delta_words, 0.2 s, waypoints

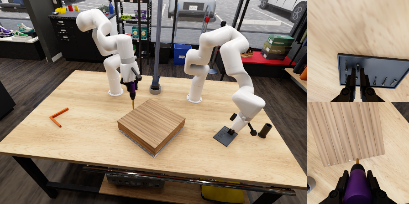R -111 529 794, 11 98 -16, -80 -1 -60, 36. L 518 771 681, -13 98 12, -66 0 -75, 8. Camera 807, 2 63 78, 100 -3 0

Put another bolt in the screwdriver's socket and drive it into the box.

R up 1 tipaway 0 close 36 L right 1 down 3 near 1 tipaway 0 open 1
